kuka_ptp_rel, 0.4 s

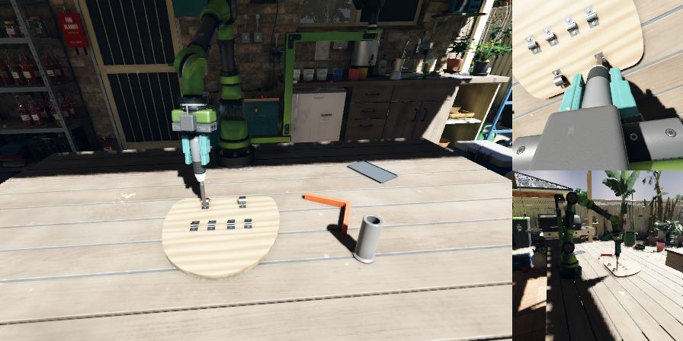R joints 10 4 -4 118 -15 58 -15, 350 -87 170, 15 -4 -99, -24 -97 1, 32. Camera 906 29 422, -88 5 -47, 7 100 -2

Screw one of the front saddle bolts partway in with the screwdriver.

PTP_REL {A1 0.01, A2 0.30, A3 -0.01, A4 0.32, A5 0.26, A6 -0.74, A7 0.19}
GRIP(0.4)
